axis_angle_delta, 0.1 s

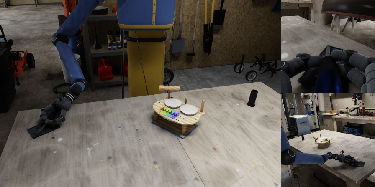R 767 -530 37, 87 -40 -29, -42 -91 -1, 14, tips 0 -21 158, 15 15 159, -15 16 159. Base. Camera 1749 16 793, -87 -3 -50, -4 100 0

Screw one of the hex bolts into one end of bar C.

position: -1.4 -0.2 0.7; rotation: 0.03 1.00 -0.07 0.5; gripper: 0.0; thumb: 0.0 1.7 -0.9; index: 0.0 -1.3 -0.6; middle: 0.0 -1.5 -0.9
base: 0.0 0.0 0.0
